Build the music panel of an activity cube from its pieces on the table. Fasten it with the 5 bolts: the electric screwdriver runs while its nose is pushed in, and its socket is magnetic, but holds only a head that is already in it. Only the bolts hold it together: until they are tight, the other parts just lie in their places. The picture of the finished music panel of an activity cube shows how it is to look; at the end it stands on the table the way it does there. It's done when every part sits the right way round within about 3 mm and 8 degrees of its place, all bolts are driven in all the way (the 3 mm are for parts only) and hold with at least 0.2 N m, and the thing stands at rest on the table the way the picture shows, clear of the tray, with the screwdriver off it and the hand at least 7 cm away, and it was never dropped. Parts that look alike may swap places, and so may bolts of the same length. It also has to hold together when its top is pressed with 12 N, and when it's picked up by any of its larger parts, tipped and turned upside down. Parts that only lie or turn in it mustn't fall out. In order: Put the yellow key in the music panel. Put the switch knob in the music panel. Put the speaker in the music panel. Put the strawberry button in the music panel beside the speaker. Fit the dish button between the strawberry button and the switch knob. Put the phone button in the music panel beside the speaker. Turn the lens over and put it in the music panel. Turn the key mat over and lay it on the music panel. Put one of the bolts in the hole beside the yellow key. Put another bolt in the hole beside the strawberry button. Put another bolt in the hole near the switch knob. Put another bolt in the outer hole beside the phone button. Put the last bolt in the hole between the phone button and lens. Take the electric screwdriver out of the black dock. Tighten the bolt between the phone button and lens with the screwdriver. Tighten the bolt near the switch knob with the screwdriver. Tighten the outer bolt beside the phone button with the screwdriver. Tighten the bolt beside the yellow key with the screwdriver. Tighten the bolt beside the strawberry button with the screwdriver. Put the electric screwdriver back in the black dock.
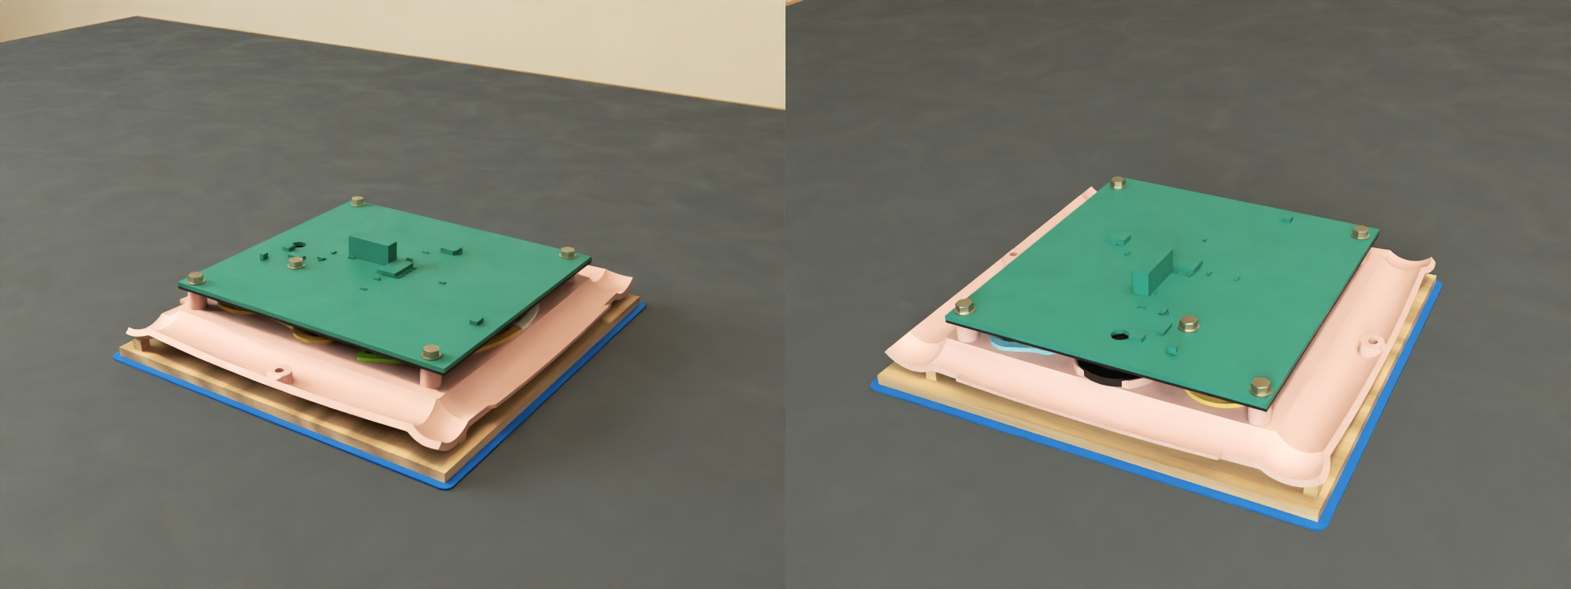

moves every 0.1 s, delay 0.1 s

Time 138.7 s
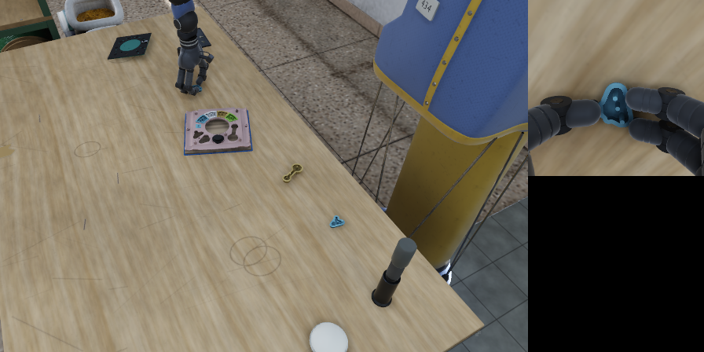C548 R438730564501600500458501409022t500475658i515517660m485523659e503592633

R502488497500495500500
R503483495500488500500t500503499i500497499m500497499
R504482491500479500500t500504499e499495500
R504483488500473500500
R503484487500469500500
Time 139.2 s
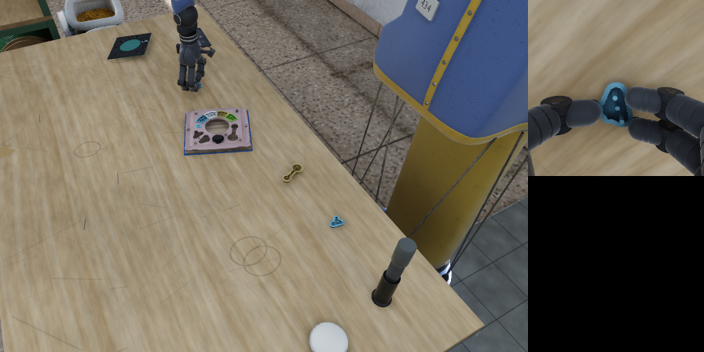C548 R439725562501600500471500404022t500475658i515517660m485523660e504591634

R504486488500467500500
R503487489500467500500
R503489489500467500500
R504490487500467500500
R504491486500468500500e493496494
